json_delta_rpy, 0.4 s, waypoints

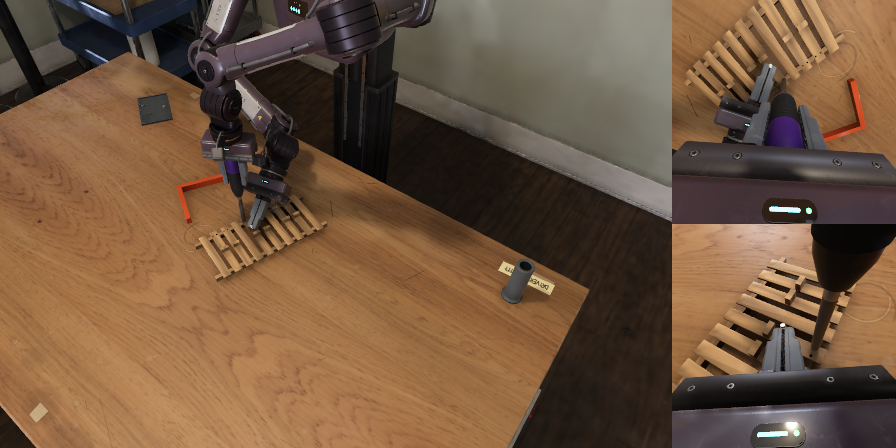R 456 66 30, 80 20 -57, 24 -97 0, 2. L 459 32 169, 0 0 -100, 51 -86 0, 31. Base. Camera 994 727 964, -53 -40 -75, -61 79 1

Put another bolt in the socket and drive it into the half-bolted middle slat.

{"right": {"position": {"x": -1.1, "y": -0.5, "z": -4.4}, "rotation": {"roll": -0.4, "pitch": 0.6, "yaw": 0.1}, "grip": 0.00}, "left": {"position": {"x": 0.2, "y": -1.3, "z": -4.4}, "grip": 0.00}, "base": {"forward": -0.1, "left": 0.0, "turn_left": 0.0}}
